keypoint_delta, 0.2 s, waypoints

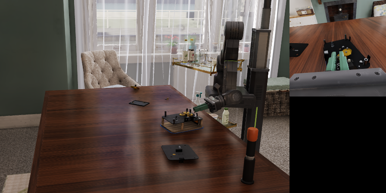R 280 546 1678, -94 26 -21, -22 2 98, 8. Base. Camera 1403, 0 27 96, 100 -1 0

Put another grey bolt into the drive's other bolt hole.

R500515500499501508502501493 B500500500
